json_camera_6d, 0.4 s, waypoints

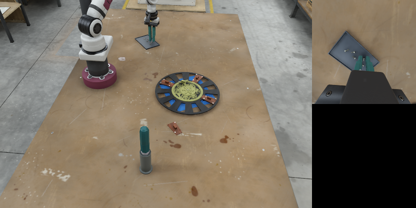R -24 -396 1542, 0 72 69, 93 24 -26, 10. Camera 1563, 0 -72 -69
{"arm": {"position": [-0.024, -0.396, 1.542], "rotation": [0.355, -0.647, 0.675, 0.935, 0.244, -0.257], "gripper": 0.010}}

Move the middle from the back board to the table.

{"arm": {"position": [-0.005, -0.380, 1.490], "rotation": [0.538, -0.578, 0.614, 0.843, 0.373, -0.387], "gripper": 0.010}}
